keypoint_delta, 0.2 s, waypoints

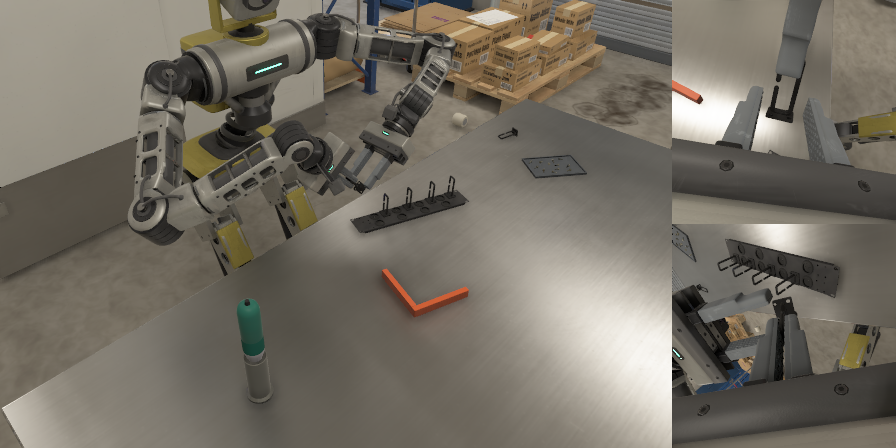R 28 647 967, 50 72 48, -59 69 -41, 4. L 55 661 996, -58 59 -57, -70 0 72, 38. Base. Camera 1590, 0 62 78, 100 0 0

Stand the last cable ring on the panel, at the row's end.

R500500500497503499503497502 L514486515500500500500500500
